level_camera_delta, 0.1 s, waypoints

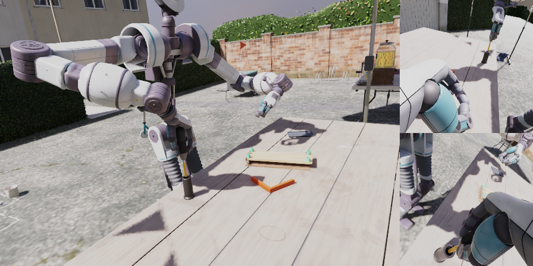R -117 379 979, -5 99 -9, 61 10 78, 18, tips 24 40 153, 33 74 154, 9 81 155. L 271 391 1403, -63 77 9, 14 0 99, 0, tips 25 -50 132, 28 -64 135, 9 -55 81. Base. Camera 1352, -3 31 95, 99 11 0

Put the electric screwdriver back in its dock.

R503514502500500501485t498522493i499494498m499485495 L500501500500500499501t500498499i500501499m500500500 B500500500
